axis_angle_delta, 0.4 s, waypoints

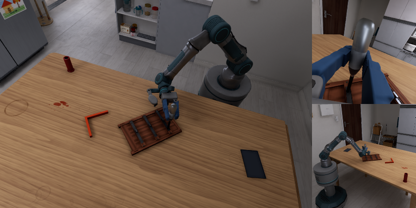R 606 -331 159, 92 40 -4, 40 -92 -1, 29. Base. Camera 1109 -304 887, -60 -12 -79, -31 95 9

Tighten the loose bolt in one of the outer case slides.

position: 0.0 0.0 -0.1; rotation: -0.29 0.96 0.04 0.1; gripper: 0.0
